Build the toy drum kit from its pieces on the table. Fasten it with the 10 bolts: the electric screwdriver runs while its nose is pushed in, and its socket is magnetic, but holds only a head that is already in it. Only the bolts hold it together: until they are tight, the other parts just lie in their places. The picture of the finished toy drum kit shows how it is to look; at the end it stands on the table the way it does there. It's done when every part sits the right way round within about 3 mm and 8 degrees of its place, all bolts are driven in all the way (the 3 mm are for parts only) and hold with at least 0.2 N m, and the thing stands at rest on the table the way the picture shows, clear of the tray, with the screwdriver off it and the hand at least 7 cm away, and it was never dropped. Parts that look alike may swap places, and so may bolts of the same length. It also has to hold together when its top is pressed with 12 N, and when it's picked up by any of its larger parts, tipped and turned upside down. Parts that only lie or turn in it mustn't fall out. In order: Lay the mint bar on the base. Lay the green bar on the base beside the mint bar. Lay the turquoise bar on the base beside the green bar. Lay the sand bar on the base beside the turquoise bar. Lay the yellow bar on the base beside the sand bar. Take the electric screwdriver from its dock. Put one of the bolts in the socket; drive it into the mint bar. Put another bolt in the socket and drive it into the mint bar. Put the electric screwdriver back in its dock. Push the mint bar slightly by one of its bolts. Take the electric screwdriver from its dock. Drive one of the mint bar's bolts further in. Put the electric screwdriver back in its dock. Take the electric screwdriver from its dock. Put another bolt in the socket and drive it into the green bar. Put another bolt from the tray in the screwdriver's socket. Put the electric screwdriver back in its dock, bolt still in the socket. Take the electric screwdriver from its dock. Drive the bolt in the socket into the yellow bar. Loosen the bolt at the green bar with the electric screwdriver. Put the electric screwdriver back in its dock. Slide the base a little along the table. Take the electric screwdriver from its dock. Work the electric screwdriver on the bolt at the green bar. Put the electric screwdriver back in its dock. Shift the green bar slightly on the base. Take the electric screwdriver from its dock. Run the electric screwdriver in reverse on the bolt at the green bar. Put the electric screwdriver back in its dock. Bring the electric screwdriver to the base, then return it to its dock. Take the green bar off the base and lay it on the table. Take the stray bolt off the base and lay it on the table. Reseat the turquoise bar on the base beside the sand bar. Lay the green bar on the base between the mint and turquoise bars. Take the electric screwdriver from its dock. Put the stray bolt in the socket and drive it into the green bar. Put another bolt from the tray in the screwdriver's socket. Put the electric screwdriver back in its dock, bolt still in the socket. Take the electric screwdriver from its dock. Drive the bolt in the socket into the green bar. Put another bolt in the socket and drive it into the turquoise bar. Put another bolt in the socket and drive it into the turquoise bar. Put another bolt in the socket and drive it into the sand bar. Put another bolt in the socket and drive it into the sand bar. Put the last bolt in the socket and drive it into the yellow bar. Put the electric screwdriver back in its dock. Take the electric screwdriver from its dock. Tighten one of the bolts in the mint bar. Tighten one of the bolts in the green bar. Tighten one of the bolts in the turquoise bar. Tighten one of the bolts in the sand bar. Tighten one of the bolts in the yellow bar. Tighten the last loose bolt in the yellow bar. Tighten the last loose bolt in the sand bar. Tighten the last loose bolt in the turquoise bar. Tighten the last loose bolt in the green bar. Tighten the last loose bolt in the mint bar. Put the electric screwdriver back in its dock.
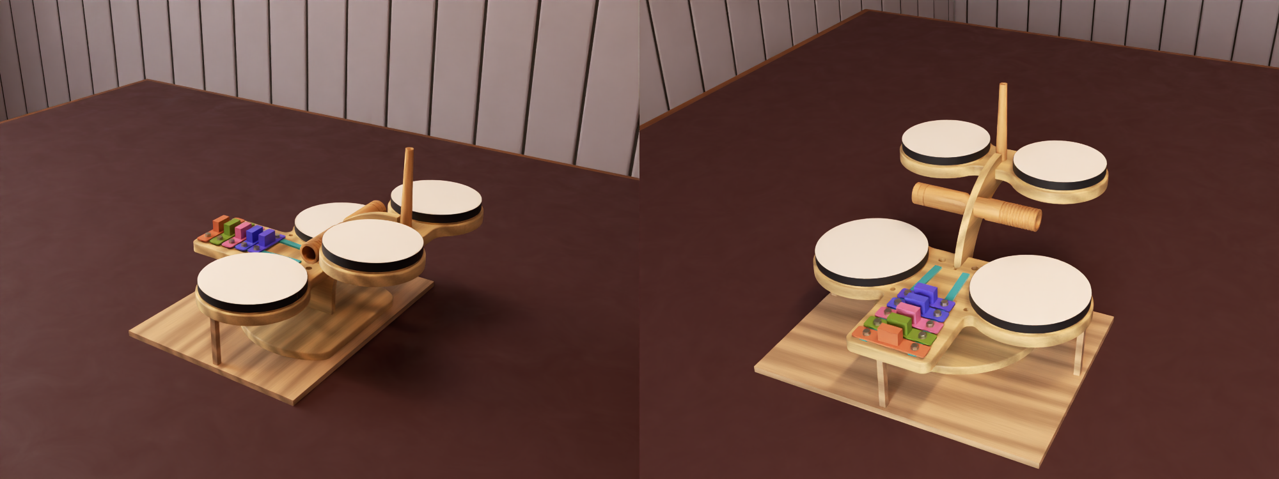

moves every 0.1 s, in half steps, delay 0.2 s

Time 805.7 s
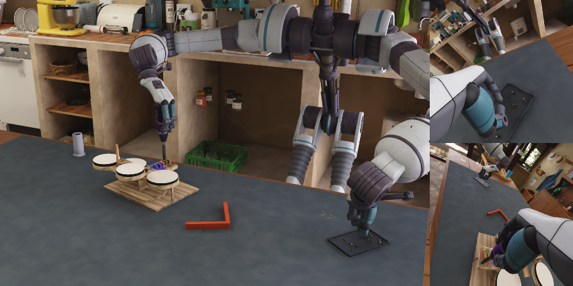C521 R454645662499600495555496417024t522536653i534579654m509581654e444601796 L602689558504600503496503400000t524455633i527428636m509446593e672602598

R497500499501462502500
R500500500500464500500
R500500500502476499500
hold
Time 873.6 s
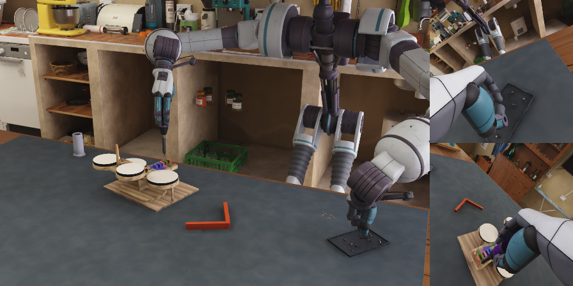C521 R455638662495600497489497401024t522536653i534579654m509582654e446600802 L602689558504600503496503400000t524455633i527428636m509446593e671601599

hold
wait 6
R501500502
R501504502
R498510504
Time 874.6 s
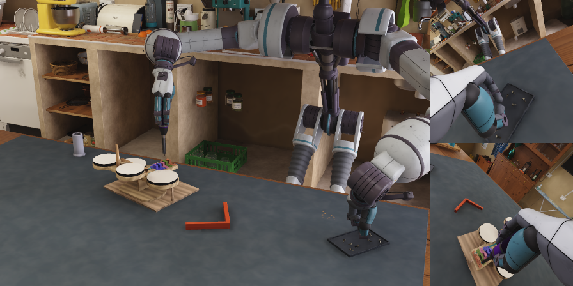C521 R455638662495600497489497401024t522536653i534579654m509582654e446600802 L602689558504600503496503400000t524455633i527428636m509446593e671601599

R497514507
R497514507
R498512504
R497506502
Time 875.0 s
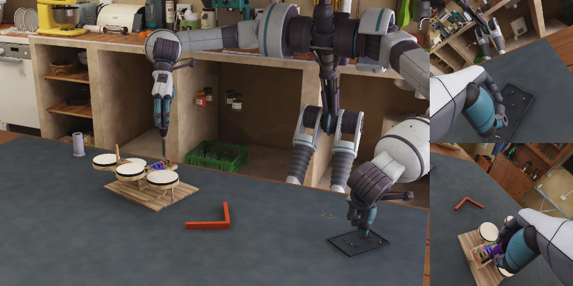C521 R455641663495600498489497401024t522536653i534579654m509582654e447597804 L602689558504600503496503400000t524455633i527428636m509446593e671601599

hold
hold
hold
hold
